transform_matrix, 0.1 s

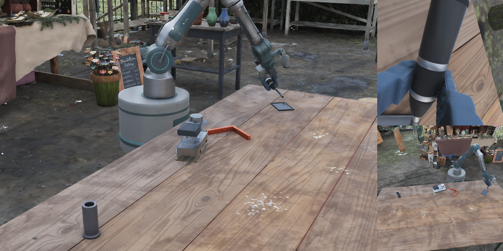R 451 436 81, 12 57 -82, 65 58 49, 30. Base. Camera 1213 -1797 703, -46 82 -34, 87 49 1
matrix: -0.753 0.648 0.116 0.451 0.586 0.580 0.566 0.436 0.300 0.494 -0.816 0.081; gripper: 0.030
base: 0.000 0.000 0.000

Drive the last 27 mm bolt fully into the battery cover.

matrix: -0.706 0.695 0.131 0.454 0.624 0.524 0.579 0.459 0.334 0.491 -0.804 0.064; gripper: 0.000
